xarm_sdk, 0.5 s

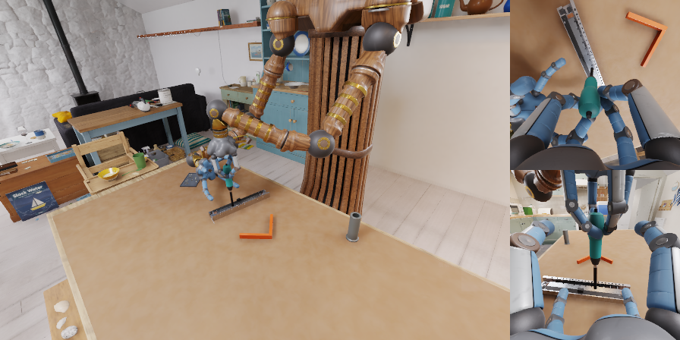R 603 -191 145, 9 100 0, 70 -6 -71, 189, tips 0 -105 179, 103 0 180, 0 104 180, -104 0 180. L 620 -120 200, 0 1 -100, -19 98 1, 6, tips 0 20 175, 12 -27 170, -15 -6 170, -10 12 172. Base. Camera 1161 658 737, -59 -65 -49, -71 70 -7
right.set_servo_cartesian([602.9, -191.2, 145.0, -90.0, -44.9, -5.2])
right.set_gripper_position(821)
right.move_thumb(0.0, -104.7, 179.1)
right.move_index(103.4, 0.1, 179.7)
right.move_middle(0.2, 103.6, 179.8)
right.move_ring(-104.1, 0.0, 180.1)
left.set_servo_cartesian([619.6, -120.2, 200.4, 179.6, 0.3, -169.0])
left.set_gripper_position(28)
left.move_thumb(0.0, 19.9, 175.1)
left.move_index(12.1, -26.9, 170.3)
left.move_middle(-15.2, -6.1, 169.7)
left.move_ring(-10.1, 12.0, 172.0)
base.move(0.0, 0.0, 0.0)

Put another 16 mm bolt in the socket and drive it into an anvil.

right.set_servo_cartesian([605.0, -168.6, 143.3, -90.1, -44.9, -5.2])
right.set_gripper_position(818)
right.move_thumb(0.0, -104.4, 179.1)
right.move_index(102.9, 0.1, 179.6)
right.move_middle(0.2, 103.1, 179.7)
right.move_ring(-103.1, 0.0, 180.1)
left.set_servo_cartesian([619.1, -120.3, 198.0, 179.7, 0.1, -169.0])
left.set_gripper_position(2)
left.move_thumb(0.0, -11.2, 151.2)
left.move_index(-12.9, 15.1, 153.3)
left.move_middle(-9.2, -2.2, 167.9)
left.move_ring(20.6, 0.5, 148.0)
base.move(0.1, 0.0, 0.0)
